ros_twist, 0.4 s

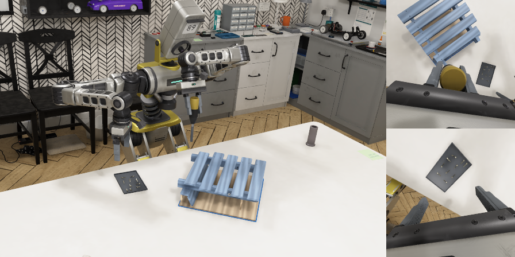R 316 -399 142, 0 0 -100, 69 -73 0, 108. L 394 -116 284, 41 -6 -91, -15 -99 -1, 36. Base. Camera 1615 -1104 944, -70 57 -42, 60 80 7

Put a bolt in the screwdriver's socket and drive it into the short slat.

right_twist: {linear: {x: 0.064, y: 0.058, z: -0.001}, angular: {x: 0.00, y: 0.00, z: 0.16}}
right_gripper: {position: 0.108}
left_twist: {linear: {x: 0.017, y: 0.069, z: -0.001}, angular: {x: 0.01, y: -0.01, z: 0.17}}
left_gripper: {position: 0.026}
cmd_vel: {linear: {x: -0.012, y: 0.000}, angular: {z: -0.058}}
